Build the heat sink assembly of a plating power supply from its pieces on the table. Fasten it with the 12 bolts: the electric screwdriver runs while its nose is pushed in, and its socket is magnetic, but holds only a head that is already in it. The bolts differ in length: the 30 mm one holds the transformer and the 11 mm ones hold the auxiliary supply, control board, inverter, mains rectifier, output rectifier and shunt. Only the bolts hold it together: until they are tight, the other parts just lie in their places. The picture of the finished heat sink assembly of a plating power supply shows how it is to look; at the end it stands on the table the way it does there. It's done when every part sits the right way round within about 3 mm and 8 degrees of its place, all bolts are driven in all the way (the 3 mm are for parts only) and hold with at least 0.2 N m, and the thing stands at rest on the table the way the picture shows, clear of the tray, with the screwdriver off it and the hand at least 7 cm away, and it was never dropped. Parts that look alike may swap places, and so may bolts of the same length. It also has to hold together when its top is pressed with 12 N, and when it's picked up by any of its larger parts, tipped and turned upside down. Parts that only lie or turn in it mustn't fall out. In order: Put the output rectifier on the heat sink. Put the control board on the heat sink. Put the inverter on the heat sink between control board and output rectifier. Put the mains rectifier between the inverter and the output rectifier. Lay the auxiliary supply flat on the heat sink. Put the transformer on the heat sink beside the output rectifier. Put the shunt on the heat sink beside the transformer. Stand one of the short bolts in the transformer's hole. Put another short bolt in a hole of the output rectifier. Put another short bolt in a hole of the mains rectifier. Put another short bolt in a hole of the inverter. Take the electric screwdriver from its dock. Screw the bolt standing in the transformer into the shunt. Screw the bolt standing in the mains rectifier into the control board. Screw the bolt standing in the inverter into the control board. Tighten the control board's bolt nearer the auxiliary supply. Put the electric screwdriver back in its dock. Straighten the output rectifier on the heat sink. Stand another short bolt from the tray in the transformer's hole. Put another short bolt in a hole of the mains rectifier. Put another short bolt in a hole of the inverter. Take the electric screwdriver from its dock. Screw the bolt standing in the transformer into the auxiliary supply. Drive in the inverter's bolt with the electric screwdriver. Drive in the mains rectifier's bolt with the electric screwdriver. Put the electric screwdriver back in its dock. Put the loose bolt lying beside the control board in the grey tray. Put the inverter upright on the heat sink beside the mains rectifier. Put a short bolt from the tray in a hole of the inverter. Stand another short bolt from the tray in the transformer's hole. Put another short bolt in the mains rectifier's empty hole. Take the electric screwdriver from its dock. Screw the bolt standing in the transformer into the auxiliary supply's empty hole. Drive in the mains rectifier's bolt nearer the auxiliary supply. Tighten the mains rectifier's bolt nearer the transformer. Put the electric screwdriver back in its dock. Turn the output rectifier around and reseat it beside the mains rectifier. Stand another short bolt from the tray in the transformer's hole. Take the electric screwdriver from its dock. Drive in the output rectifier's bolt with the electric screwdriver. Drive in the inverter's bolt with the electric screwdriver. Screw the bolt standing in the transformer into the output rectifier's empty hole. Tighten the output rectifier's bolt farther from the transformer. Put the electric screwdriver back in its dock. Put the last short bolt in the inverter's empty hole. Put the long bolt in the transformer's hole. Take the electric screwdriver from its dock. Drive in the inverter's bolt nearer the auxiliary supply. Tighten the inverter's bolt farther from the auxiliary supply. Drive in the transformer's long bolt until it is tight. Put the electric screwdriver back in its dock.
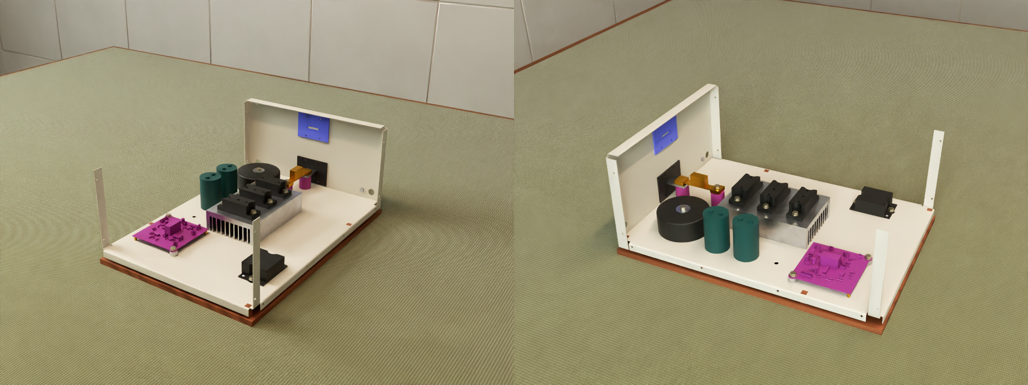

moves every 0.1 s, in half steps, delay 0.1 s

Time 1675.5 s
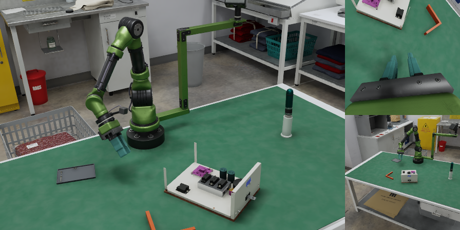C527 R449695558548578459479465409030e457593619

R431498513496532480500
R431500513496530478500
R430506517496530478500
R429510520498530480500
